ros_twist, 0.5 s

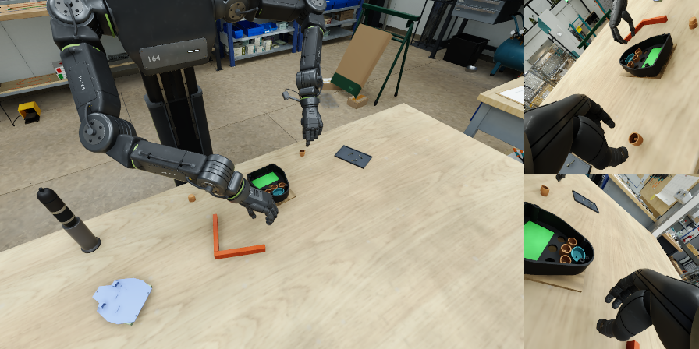R 562 41 44, 0 0 -100, 43 90 0, 24, tips 12 21 105, 18 58 105, 3 58 105, -11 58 103, -23 59 92. L 371 330 66, 0 0 -100, -92 39 1, 20, tips 13 -17 104, 13 -62 105, 5 -37 62, -8 -34 56, -18 -33 50. Base. Camera 943 -160 617, -63 34 -70, 49 87 -1

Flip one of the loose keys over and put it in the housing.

right_twist: {linear: {x: 0.000, y: 0.000, z: 0.000}, angular: {x: 0.00, y: 0.00, z: 0.00}}
right_gripper: {position: 0.024}
right_thumb: {thumb_x: 0.000, thumb_y: 0.000, thumb_z: 0.000}
right_index: {index_x: 0.000, index_y: 0.000, index_z: 0.000}
right_middle: {middle_x: 0.000, middle_y: 0.000, middle_z: 0.000}
right_ring: {ring_x: 0.000, ring_y: 0.000, ring_z: 0.000}
right_little: {little_x: 0.000, little_y: 0.000, little_z: 0.000}
left_twist: {linear: {x: -0.008, y: -0.014, z: -0.064}, angular: {x: -0.01, y: 0.01, z: -0.06}}
left_gripper: {position: 0.020}
left_thumb: {thumb_x: 0.000, thumb_y: 0.000, thumb_z: 0.000}
left_index: {index_x: 0.000, index_y: 0.000, index_z: 0.000}
left_middle: {middle_x: 0.000, middle_y: 0.000, middle_z: 0.000}
left_ring: {ring_x: 0.000, ring_y: 0.000, ring_z: 0.000}
left_little: {little_x: 0.000, little_y: 0.000, little_z: 0.000}
cmd_vel: {linear: {x: 0.000, y: 0.000}, angular: {z: 0.000}}
